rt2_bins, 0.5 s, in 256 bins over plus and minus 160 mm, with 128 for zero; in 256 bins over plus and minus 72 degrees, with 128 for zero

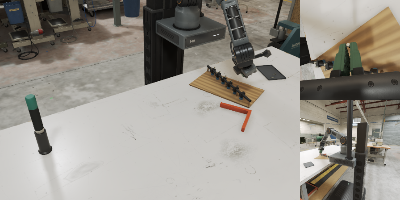R 543 -17 98, -32 56 -76, 92 -2 -39, 6. Base. Camera 1317 -970 732, -71 41 -57, 50 86 -1

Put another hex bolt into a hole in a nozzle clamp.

0 135 54 116 160 92 105 255 128 128 128
